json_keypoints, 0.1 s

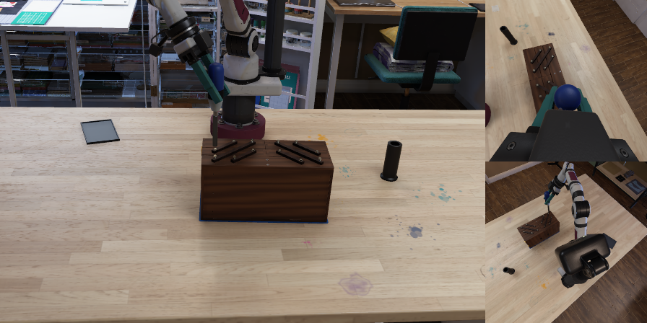R 462 -85 317, 24 52 -82, 90 -43 -1, 35. Camera 1669 -161 808, -87 9 -48, 8 100 4
{"arm": {"points": [433.5, -147.4, 415.1, 437.6, -73.4, 316.9, 487.1, -96.9, 316.5]}}

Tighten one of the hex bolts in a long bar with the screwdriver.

{"arm": {"points": [442.1, -148.4, 415.4, 451.6, -76.4, 317.3, 492.0, -95.8, 317.2]}}
